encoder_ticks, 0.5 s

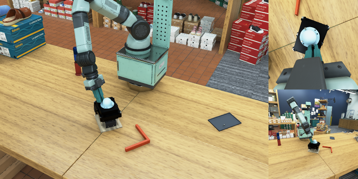R joints 44 49 42 120 -27 22 -67, 417 -27 137, 7 34 -94, 98 -19 0, 10. Camera 1320 670 973, -72 -40 -57, -48 88 0
2549,2606,2529,3415,1738,2302,1288,10

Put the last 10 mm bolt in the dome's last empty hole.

2582,2561,2583,3417,1770,2360,1280,10
